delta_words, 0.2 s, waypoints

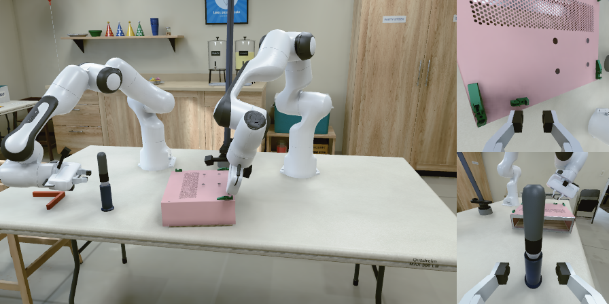R -531 479 1280, 98 9 16, 16 0 -99, 59. L 3 470 1205, -26 86 45, 10 -43 89, 24. Camera 617, 0 29 96, 100 1 0

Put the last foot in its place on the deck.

R right 1 tipaway 0 L left 2 down 1 away 1 tipnear 8 cw 15 tipleft 2
